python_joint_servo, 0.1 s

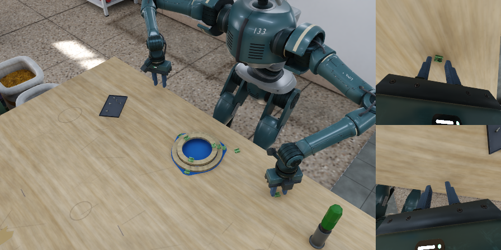R joints 102 73 -113 129 -95 79 33, 340 -288 872, 0 0 -100, 38 -92 0, 33. L joints 75 75 -96 101 -98 71 82, 406 405 789, 0 0 -100, -81 59 0, 34. Torso joints 350. Base. Camera 1043 619 1759, -48 -51 -72, -70 71 -3
right.servo_j([1.786, 1.274, -1.979, 2.249, -1.650, 1.372, 0.578])
right.gripper.move(0.033)
left.servo_j([1.311, 1.301, -1.673, 1.770, -1.716, 1.245, 1.439])
left.gripper.move(0.034)
torso.move(0.350)
base.move(0.000, 0.000, 0.000)

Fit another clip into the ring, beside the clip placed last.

right.gripper.move(0.034)
left.servo_j([1.300, 1.299, -1.678, 1.766, -1.725, 1.225, 1.431])
